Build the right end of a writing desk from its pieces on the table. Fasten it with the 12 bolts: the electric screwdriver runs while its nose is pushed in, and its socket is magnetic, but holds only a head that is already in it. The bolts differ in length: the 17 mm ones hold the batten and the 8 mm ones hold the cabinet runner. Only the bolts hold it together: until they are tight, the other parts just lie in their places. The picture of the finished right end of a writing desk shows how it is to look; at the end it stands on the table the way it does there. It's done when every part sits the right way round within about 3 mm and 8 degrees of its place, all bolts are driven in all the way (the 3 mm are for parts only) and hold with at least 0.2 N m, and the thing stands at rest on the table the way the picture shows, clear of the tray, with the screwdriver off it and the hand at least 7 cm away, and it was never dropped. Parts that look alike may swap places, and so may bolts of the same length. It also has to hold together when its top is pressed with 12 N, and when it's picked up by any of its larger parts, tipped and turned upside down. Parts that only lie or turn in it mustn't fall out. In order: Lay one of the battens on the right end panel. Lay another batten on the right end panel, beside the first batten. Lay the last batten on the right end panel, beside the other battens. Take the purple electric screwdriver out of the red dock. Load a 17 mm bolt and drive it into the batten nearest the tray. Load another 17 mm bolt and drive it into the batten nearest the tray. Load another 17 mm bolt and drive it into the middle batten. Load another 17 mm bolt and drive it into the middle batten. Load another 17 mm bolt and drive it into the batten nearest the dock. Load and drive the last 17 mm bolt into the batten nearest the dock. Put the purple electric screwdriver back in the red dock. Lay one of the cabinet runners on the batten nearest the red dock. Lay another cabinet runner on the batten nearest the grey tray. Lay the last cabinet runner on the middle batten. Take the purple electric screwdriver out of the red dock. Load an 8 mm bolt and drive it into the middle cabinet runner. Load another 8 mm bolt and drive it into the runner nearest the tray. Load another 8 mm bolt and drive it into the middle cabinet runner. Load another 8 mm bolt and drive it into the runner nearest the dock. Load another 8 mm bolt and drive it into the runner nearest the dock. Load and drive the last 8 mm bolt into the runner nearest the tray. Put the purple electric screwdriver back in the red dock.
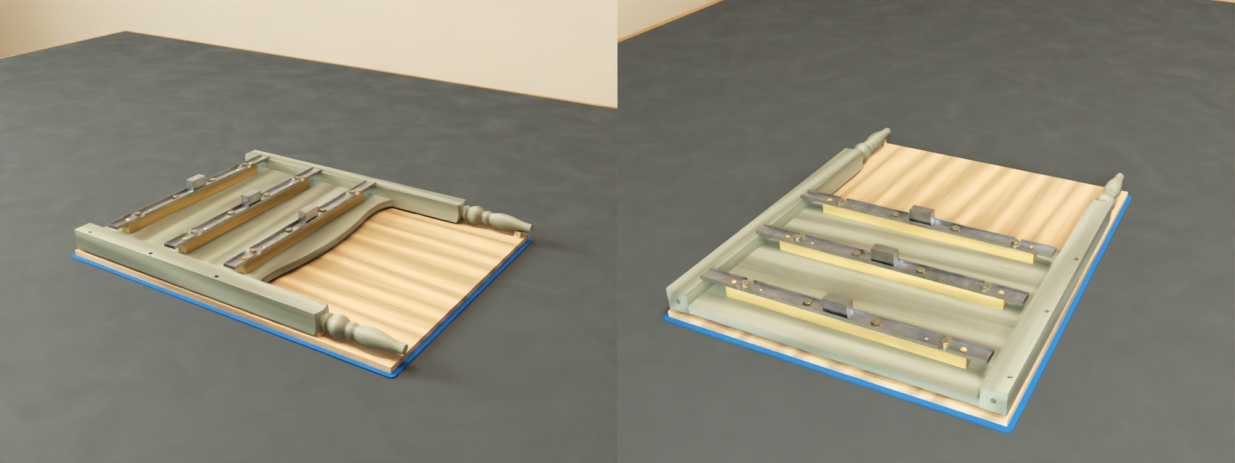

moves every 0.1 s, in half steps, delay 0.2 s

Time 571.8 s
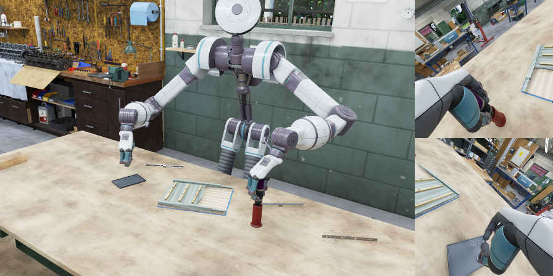C519 R404687682500600499492499400000t524544633i527573636m508554593e417648820 L555675588500600503573498569023t521469652i533427654m508424655e662620677

L490502502t506464487
L489502500
L493500497
L496500494t506463487
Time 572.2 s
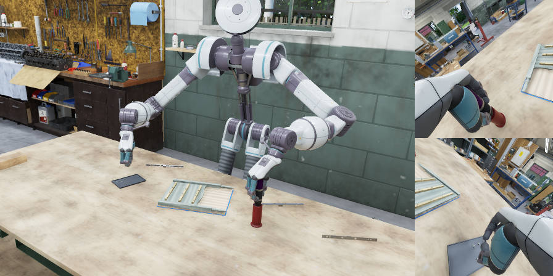C519 R405687682500600499492499400000t524544633i527573636m508554593e417648820 L554675588501600503573497569023t520470652i533428654m509425654e660621676

L501498494
L505498494
L505498498
L505500502
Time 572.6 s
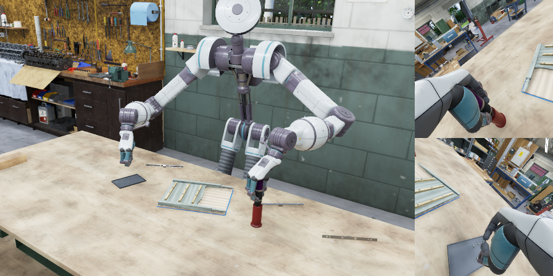C519 R405687682500600499492499400000t524544633i527573636m508554593e417648820 L554675587501600504573496568023t521470652i533428654m509425654e659621676

L505500504
L503498503
hold
hold
